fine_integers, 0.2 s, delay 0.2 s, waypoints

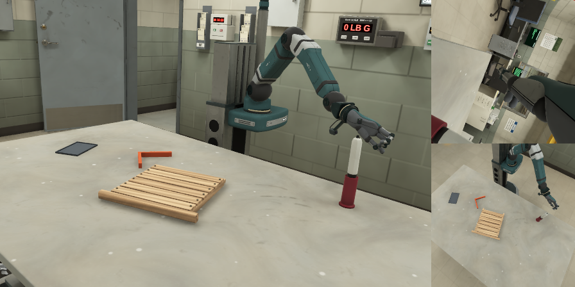R 694 -398 184, 33 -86 -39, 94 35 3, 0, tips 64 96 79, 23 80 105, 5 84 111. Base. Camera 977 -1580 501, -57 77 -29, 79 60 6
69356,-39790,18363,11872,16693,-7518,0,6446,9570,7931,2312,8045,10496,522,8431,11131,0,0,0

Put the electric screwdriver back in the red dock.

done
